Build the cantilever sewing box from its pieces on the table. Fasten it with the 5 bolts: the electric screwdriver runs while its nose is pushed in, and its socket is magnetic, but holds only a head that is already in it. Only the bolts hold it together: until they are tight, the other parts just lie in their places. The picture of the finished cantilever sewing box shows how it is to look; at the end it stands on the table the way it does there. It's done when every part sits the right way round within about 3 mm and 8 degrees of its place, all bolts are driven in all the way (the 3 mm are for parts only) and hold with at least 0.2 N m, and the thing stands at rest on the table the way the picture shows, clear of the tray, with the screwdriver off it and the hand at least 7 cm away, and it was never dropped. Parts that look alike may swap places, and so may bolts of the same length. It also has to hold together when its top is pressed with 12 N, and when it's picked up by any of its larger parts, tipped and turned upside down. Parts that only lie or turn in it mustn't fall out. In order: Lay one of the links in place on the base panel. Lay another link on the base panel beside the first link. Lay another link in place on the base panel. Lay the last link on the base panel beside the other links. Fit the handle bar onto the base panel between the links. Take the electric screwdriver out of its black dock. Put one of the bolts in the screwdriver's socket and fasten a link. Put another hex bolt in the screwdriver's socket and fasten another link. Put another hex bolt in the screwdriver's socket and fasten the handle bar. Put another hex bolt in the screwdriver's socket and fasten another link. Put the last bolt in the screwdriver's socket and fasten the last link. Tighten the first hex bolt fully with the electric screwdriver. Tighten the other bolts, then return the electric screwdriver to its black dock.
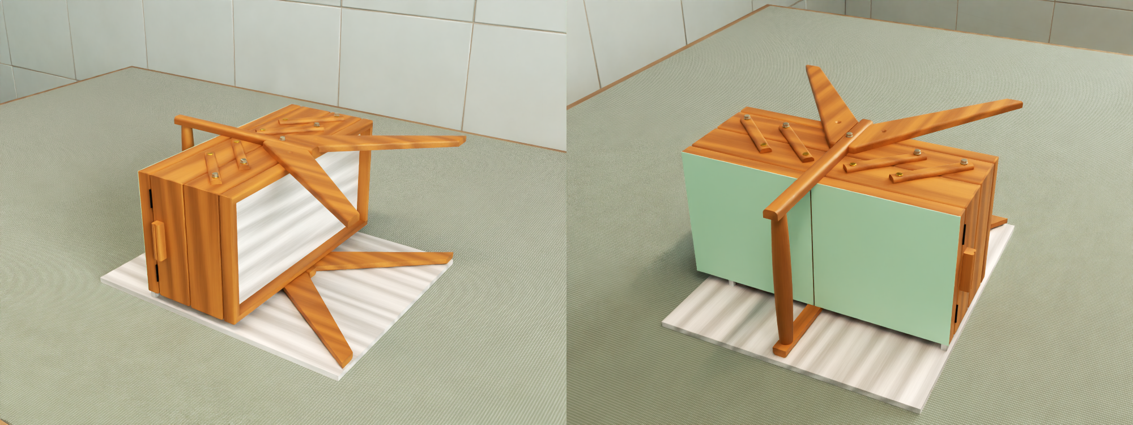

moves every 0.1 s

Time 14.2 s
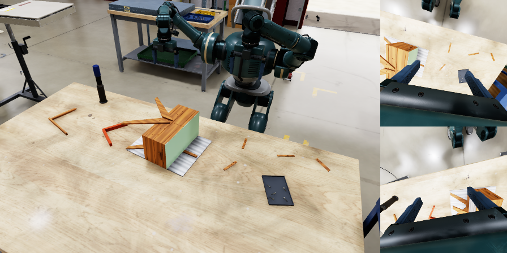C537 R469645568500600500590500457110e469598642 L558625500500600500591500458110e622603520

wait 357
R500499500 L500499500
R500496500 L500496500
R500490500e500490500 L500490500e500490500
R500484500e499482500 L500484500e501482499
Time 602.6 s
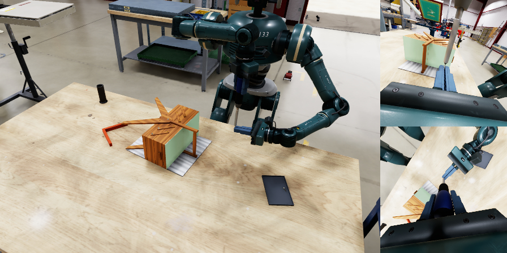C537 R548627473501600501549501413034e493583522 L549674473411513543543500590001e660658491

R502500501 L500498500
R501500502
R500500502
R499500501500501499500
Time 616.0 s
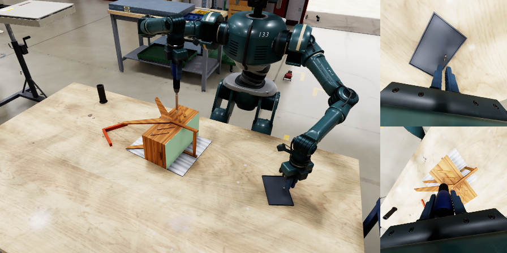C537 R486628503500600500550500414034e451596565 L598704419500600500595500532009e651635471

R499503500500501499500
R499504501
R500505501500501500500
hold
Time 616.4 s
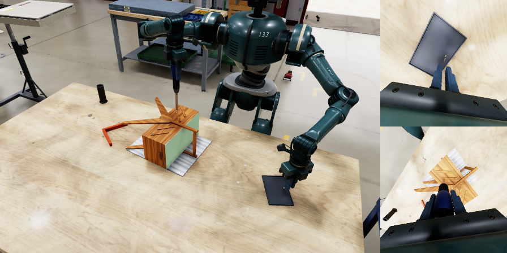C537 R485629504501600500549499413034e450600565 L598704419500600500595500532009e651635471

R500504500
R500505500
hold
R500503499
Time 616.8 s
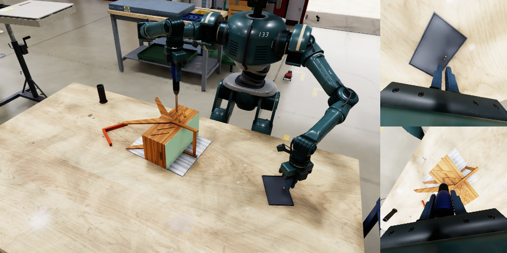C537 R485630503501600500549500413034e450601565 L598704419500600500595500532009e651636471

R501501500
R500502501
R500505501
R500506499
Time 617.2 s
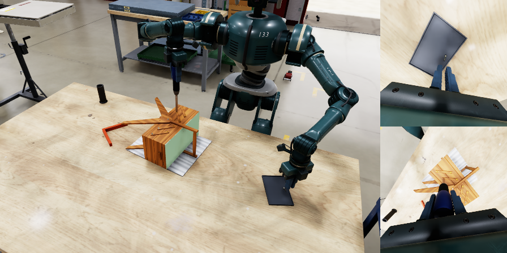C537 R485631504500600500549500413034e450601565 L598704419500600500595500532009e651635471

hold
R500504500
hold
R499504500
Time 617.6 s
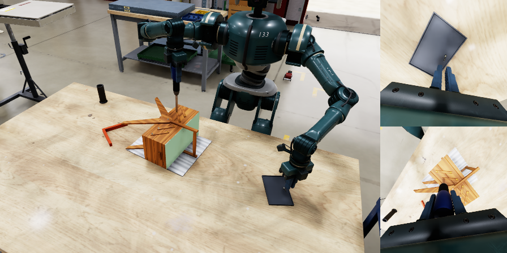C537 R485631504500600500549500413034e450601565 L598704419500600500595500532009e651635471

R499505499
R500505499
hold
R500504500
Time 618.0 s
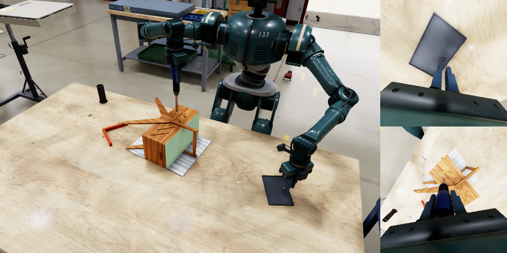C537 R485632504500600500549500413034e450601565 L598704419500600500595500532009e651635471

hold
R500505500
R500505499
R500505500
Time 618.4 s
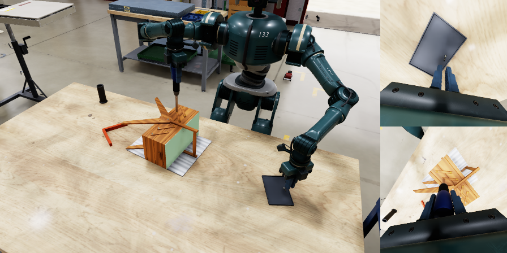C537 R485632504500600500549500413034e450601565 L598704419500600500595500532009e651635471

hold
hold
R499505499
R500505499
